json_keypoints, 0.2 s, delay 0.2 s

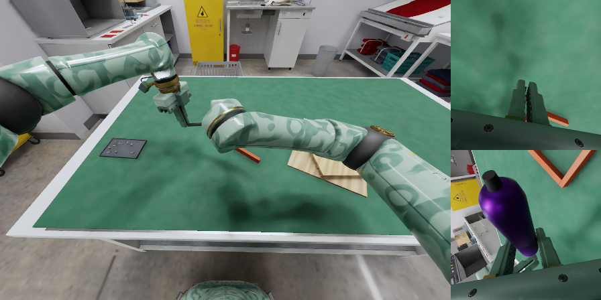R 573 18 160, 79 12 -60, -59 -10 -80, 31. L 628 143 116, -7 -15 -99, 91 -41 0, 5. Base. Head 0 50. Camera 215 0 455, 65 0 -76, 0 -100 0
{"right": {"points": [478.6, 3.8, 232.3, 588.4, 20.5, 180.3, 558.3, 15.5, 139.8]}, "left": {"points": [636.4, 161.8, 234.4, 639.9, 138.2, 116.1, 617.0, 148.6, 116.0]}, "base": [0.0, 0.0, 0.000], "head": [0.001, 0.867]}

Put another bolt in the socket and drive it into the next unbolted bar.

{"right": {"points": [472.5, -18.1, 243.0, 573.0, -2.9, 178.4, 560.8, -5.2, 162.1]}, "left": {"points": [640.7, 182.4, 233.4, 646.4, 158.9, 115.0, 619.8, 170.9, 114.9]}, "base": [-0.1, 0.0, 0.000]}
